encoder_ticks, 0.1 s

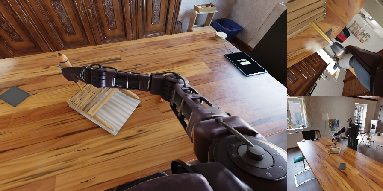R joints 61 20 -72 90 9 -29 -41, 643 81 211, 100 6 -8, -7 98 -20, 0, tips 16 59 95, 18 62 105, 4 35 102, -10 47 101, -23 59 92. Torso joints 626. Base. Head -24 53. Camera 120 -31 578, 55 -24 -80, -41 -91 0
2747,2280,1231,3074,2148,1716,1577,0,16,59,95,18,62,105,4,35,102,-10,47,101,-23,59,92,626,0,0,2048,1775,2652

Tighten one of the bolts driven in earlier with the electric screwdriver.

2767,2328,1216,3060,2190,1769,1569,0,20,84,71,18,46,101,4,29,99,-10,47,101,-23,59,92,626,0,0,2048,1775,2652
